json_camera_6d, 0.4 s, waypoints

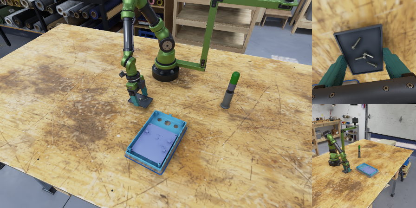R -81 -29 997, 20 75 64, 46 -65 61, 78. Camera 1481, -2 -70 -72
{"arm": {"position": [-0.081, -0.029, 0.997], "rotation": [-0.866, -0.167, 0.472, 0.458, -0.646, 0.611], "gripper": 0.078}}

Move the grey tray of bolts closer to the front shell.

{"arm": {"position": [-0.164, 0.012, 0.956], "rotation": [-0.847, -0.192, 0.495, 0.494, -0.626, 0.603], "gripper": 0.068}}
